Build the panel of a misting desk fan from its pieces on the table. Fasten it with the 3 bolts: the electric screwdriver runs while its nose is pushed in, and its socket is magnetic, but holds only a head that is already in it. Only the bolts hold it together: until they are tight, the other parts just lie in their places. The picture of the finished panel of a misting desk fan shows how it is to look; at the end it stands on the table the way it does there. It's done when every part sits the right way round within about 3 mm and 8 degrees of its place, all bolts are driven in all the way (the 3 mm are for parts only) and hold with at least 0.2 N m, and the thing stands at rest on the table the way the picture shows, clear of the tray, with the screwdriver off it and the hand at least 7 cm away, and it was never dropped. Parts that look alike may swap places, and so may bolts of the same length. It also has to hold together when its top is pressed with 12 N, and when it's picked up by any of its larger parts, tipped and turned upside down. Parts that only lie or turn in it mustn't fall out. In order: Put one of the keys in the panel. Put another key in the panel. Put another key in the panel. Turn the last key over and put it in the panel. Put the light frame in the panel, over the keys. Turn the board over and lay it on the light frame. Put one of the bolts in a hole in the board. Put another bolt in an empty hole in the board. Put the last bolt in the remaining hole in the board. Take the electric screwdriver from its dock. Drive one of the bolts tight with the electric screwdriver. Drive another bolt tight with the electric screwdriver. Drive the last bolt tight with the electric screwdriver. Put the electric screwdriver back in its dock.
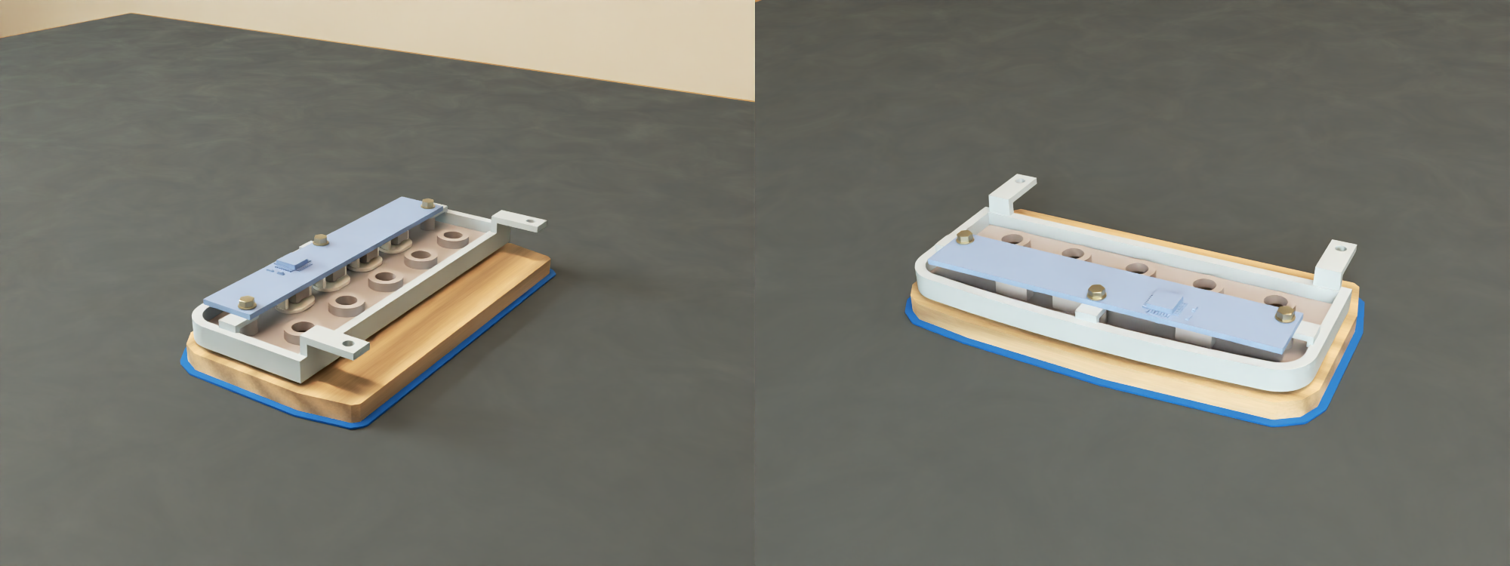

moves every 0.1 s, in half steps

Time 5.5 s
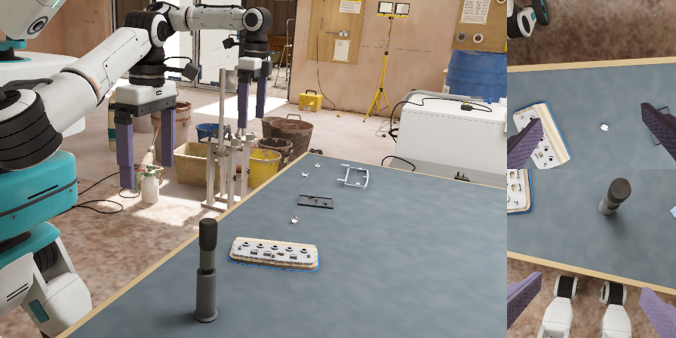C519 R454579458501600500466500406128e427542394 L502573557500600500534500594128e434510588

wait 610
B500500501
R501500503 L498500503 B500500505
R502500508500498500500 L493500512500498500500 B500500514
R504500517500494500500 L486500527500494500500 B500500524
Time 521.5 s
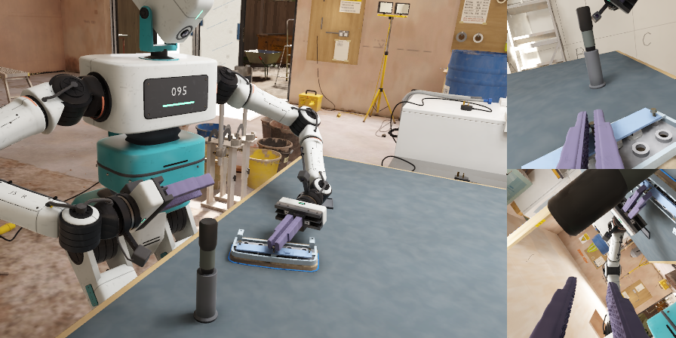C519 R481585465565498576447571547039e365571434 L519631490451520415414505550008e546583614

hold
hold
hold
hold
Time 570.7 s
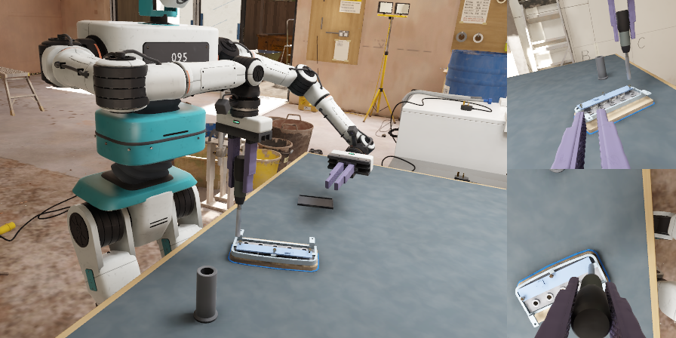C519 R498599497500600500424500565034e447533442 L561612546451521415414505550015e542551632

R505506503
R509518508
R508522510
R506518506501500498500
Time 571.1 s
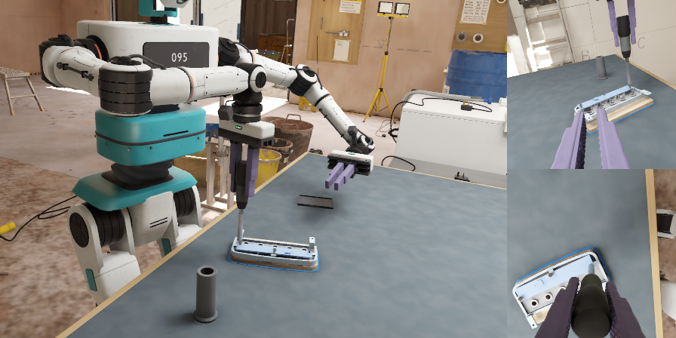C519 R499603498500600500424500565034e448535443 L561612546451521415414505550015e542551632

R502510501
hold
R499500502
hold
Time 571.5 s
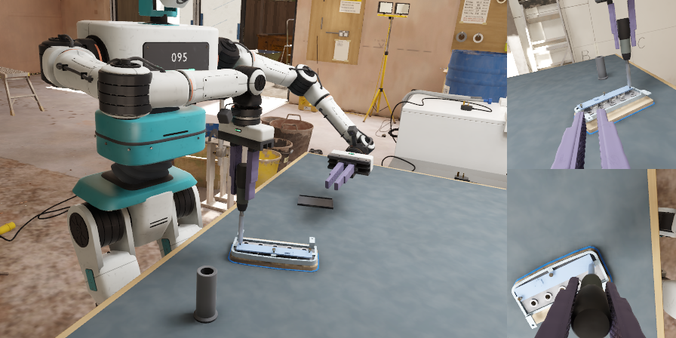C519 R499604498500600500424500565034e448536443 L561612546451521415414505550015e542551632

hold
hold
hold
hold
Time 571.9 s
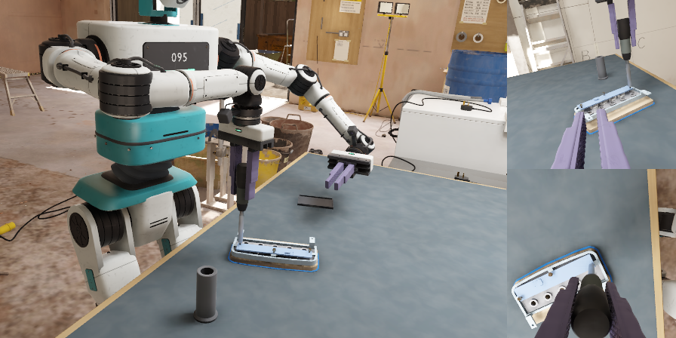C519 R499604498500600500424500565034e448536443 L561612546451521415414505550015e542551632

hold
hold
hold
hold
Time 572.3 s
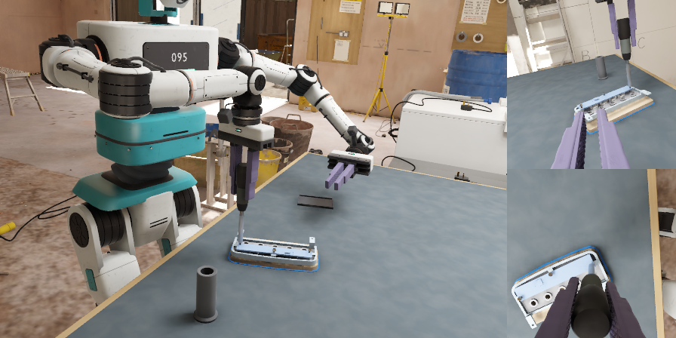C519 R499604498500600500424500565034e448536443 L561612546451521415414505550015e542551632

hold
hold
hold
hold
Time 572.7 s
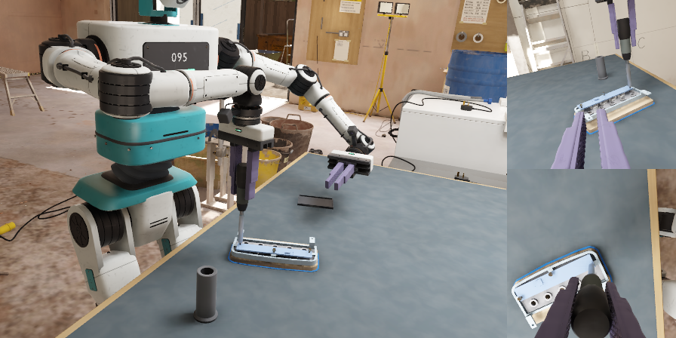C519 R499604498500600500424500565034e448536443 L561612546451521415414505550015e542551632

hold
hold
hold
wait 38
R500500500
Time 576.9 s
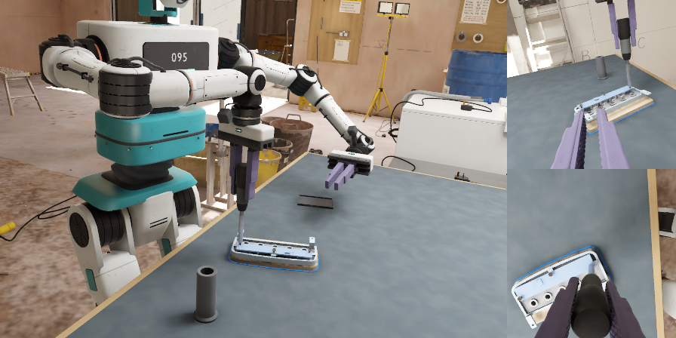C519 R499604498500600500424500565034e448536443 L561612546451521415414505550015e542551632

R500504500
R500508500
R500510500
R500510500
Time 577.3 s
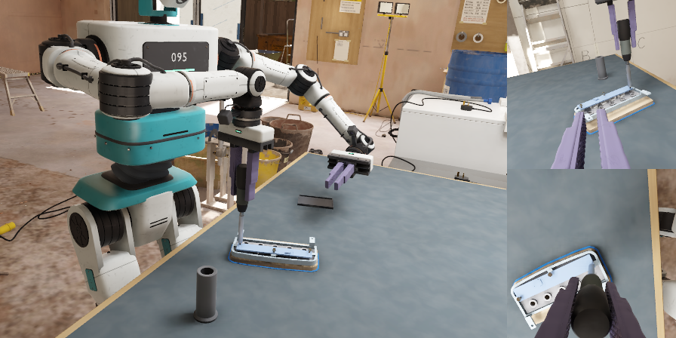C519 R499604498500600500424500565034e448536443 L561611546451521415414505550015e542551632

hold
R500508500
hold
R500508500
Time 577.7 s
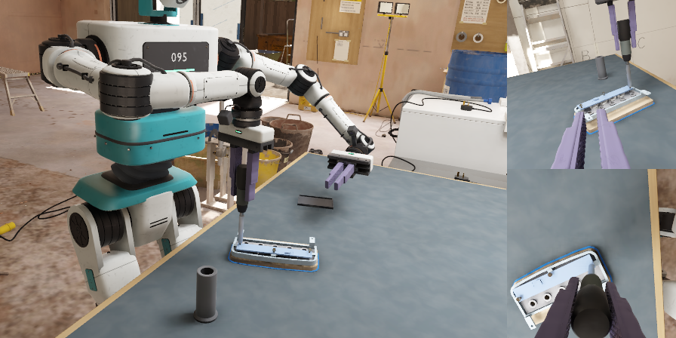C519 R499605498500600500424500565034e448536443 L561612546451521415414505550015e542552632

hold
R500510500
hold
hold
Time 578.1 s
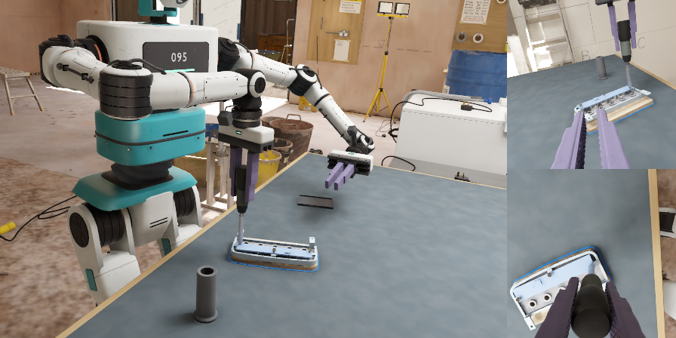C519 R499605498500600500424500565034e448536443 L561612546451521415414505550015e542552632

hold
R500508500
R500510500
hold
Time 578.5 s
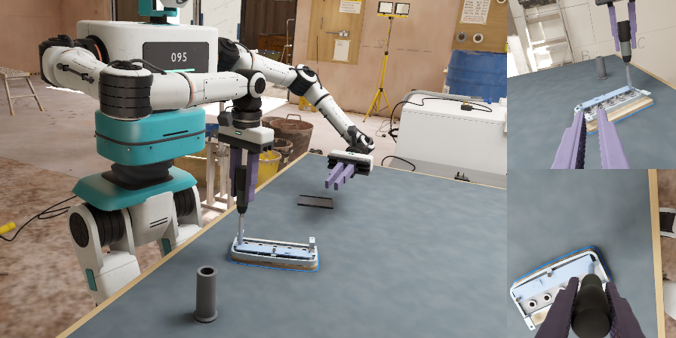C519 R499605498500600500424500565034e448536443 L561611546451521415414505550015e542551632

hold
R501510498
hold
hold
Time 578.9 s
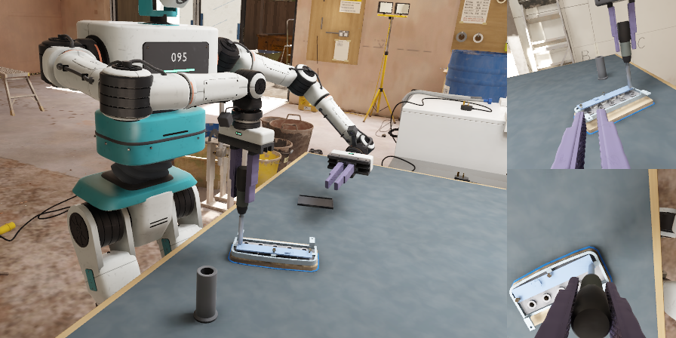C519 R499606498500600500424500565034e448537443 L561611546451521415414505550015e542551632

R500508500
hold
R500510500
hold
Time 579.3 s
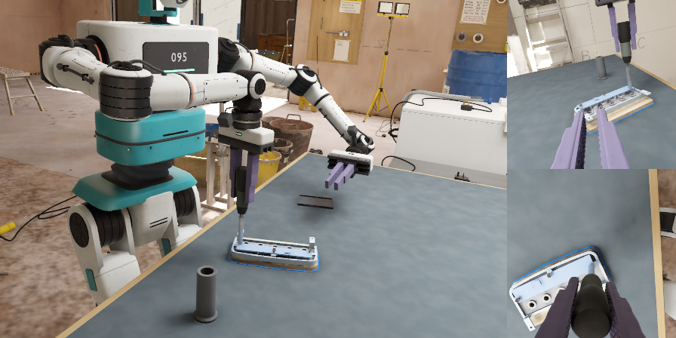C519 R499606498500600500424500565034e448537443 L561611546451521415414505550015e542551632

hold
hold
R500510500
hold
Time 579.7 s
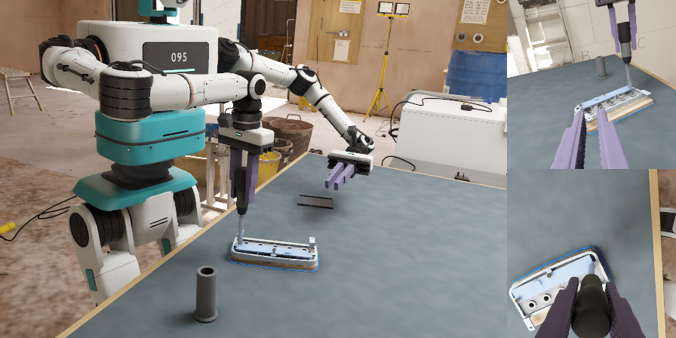C519 R499606498500600500424500565034e448537443 L561611546451521415414505550015e542551632

R500510500
hold
R500510500
hold
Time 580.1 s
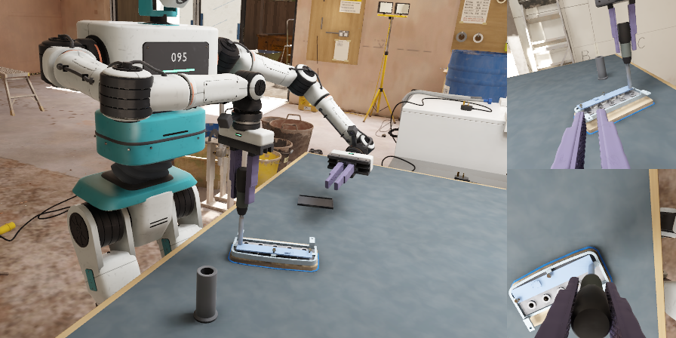C519 R499606498500600500424500564034e448537444 L561611546451521415414505550015e542551632

R500510500
hold
hold
hold
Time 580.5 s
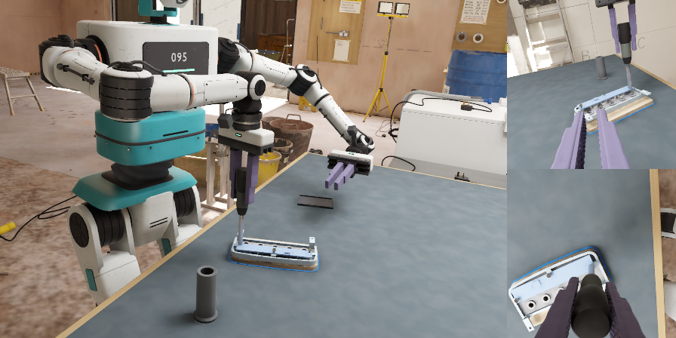C519 R499606498500600500424500564034e448537444 L561611546451521415414505550015e542551632

R501510498
hold
hold
hold
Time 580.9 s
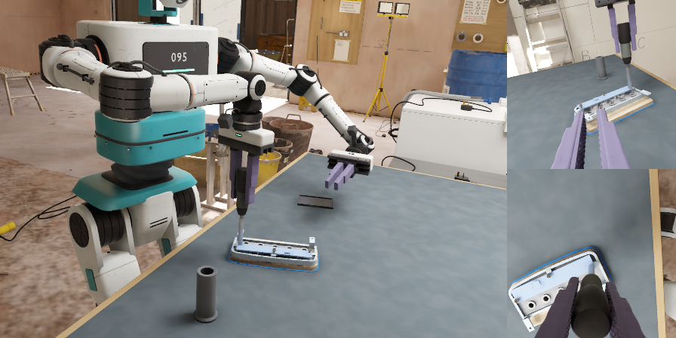C519 R499606498500600500424500564034e448537444 L561611546451521415414505550015e542551632

hold
hold
hold
hold
hold
